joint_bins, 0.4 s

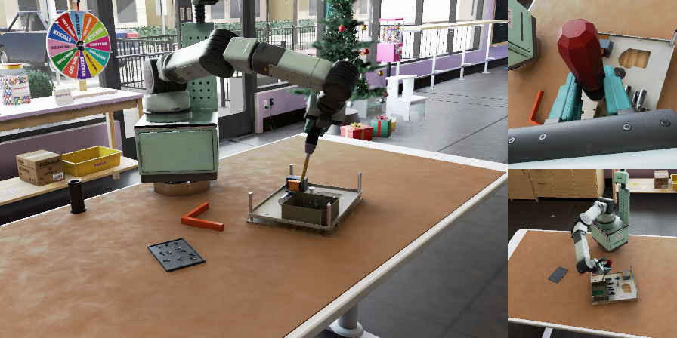R joints -27 73 52 49 -12 105 73, 300 404 259, -73 -15 -67, 3 97 -25, 31. Camera 1654 178 572, -95 4 -30, 5 100 -2

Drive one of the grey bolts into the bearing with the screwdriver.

136 144 150 152 134 93 113 0
